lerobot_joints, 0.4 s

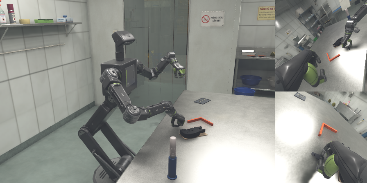R joints 52 32 -76 99 45 -52 31, 464 -17 8, -8 10 -99, 77 63 0, 5, tips 18 33 106, 19 61 108, 7 45 63, -10 43 56, -22 42 51. L joints 19 61 14 124 88 -84 -6, 402 299 284, 16 -14 -98, -75 63 -21, 11, tips 18 -28 106, 18 -66 108, 6 -43 74, -10 -40 66, -22 -39 59. Torso joints 394. Base. Camera 762 -1513 749, -36 89 -30, 93 37 -2
{"right_j1.pos": 51.5, "right_j2.pos": 31.7, "right_j3.pos": -75.7, "right_j4.pos": 99.2, "right_j5.pos": 45.4, "right_j6.pos": -51.8, "right_j7.pos": 31.2, "right_grip.pos": 5, "right_thumb_x.pos": 18.1, "right_thumb_y.pos": 32.7, "right_thumb_z.pos": 106.1, "right_index_x.pos": 18.5, "right_index_y.pos": 60.8, "right_index_z.pos": 108.0, "right_middle_x.pos": 6.6, "right_middle_y.pos": 44.7, "right_middle_z.pos": 63.0, "right_ring_x.pos": -10.1, "right_ring_y.pos": 42.6, "right_ring_z.pos": 55.6, "right_little_x.pos": -21.7, "right_little_y.pos": 42.1, "right_little_z.pos": 50.6, "left_j1.pos": 18.6, "left_j2.pos": 60.8, "left_j3.pos": 14.1, "left_j4.pos": 123.8, "left_j5.pos": 88.2, "left_j6.pos": -84.1, "left_j7.pos": -5.9, "left_grip.pos": 12, "left_thumb_x.pos": 17.9, "left_thumb_y.pos": -28.4, "left_thumb_z.pos": 105.8, "left_index_x.pos": 17.6, "left_index_y.pos": -66.1, "left_index_z.pos": 107.6, "left_middle_x.pos": 6.4, "left_middle_y.pos": -43.4, "left_middle_z.pos": 74.0, "left_ring_x.pos": -9.9, "left_ring_y.pos": -40.3, "left_ring_z.pos": 65.7, "left_little_x.pos": -21.6, "left_little_y.pos": -39.4, "left_little_z.pos": 59.3, "t1.pos": 394.1, "forward.pos": 0.0, "left.pos": 0.0, "turn_left.pos": 0.0}

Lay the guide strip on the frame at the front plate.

{"right_j1.pos": 52.7, "right_j2.pos": 27.7, "right_j3.pos": -79.1, "right_j4.pos": 104.8, "right_j5.pos": 28.5, "right_j6.pos": -64.8, "right_j7.pos": 38.0, "right_grip.pos": 0, "right_thumb_x.pos": 18.3, "right_thumb_y.pos": 38.2, "right_thumb_z.pos": 103.3, "right_index_x.pos": 19.5, "right_index_y.pos": 54.4, "right_index_z.pos": 105.1, "right_middle_x.pos": 6.6, "right_middle_y.pos": 44.7, "right_middle_z.pos": 62.9, "right_ring_x.pos": -10.0, "right_ring_y.pos": 42.6, "right_ring_z.pos": 55.6, "right_little_x.pos": -21.1, "right_little_y.pos": 41.3, "right_little_z.pos": 50.8, "left_j1.pos": 18.6, "left_j2.pos": 60.7, "left_j3.pos": 14.1, "left_j4.pos": 123.8, "left_j5.pos": 88.2, "left_j6.pos": -84.0, "left_j7.pos": -5.9, "left_grip.pos": 12, "left_thumb_x.pos": 17.9, "left_thumb_y.pos": -29.0, "left_thumb_z.pos": 105.9, "left_index_x.pos": 17.5, "left_index_y.pos": -66.4, "left_index_z.pos": 107.6, "left_middle_x.pos": 6.4, "left_middle_y.pos": -43.4, "left_middle_z.pos": 74.2, "left_ring_x.pos": -9.9, "left_ring_y.pos": -40.4, "left_ring_z.pos": 65.4, "left_little_x.pos": -21.5, "left_little_y.pos": -39.4, "left_little_z.pos": 59.4, "t1.pos": 394.1, "forward.pos": 0.0, "left.pos": -0.2, "turn_left.pos": 0.0}
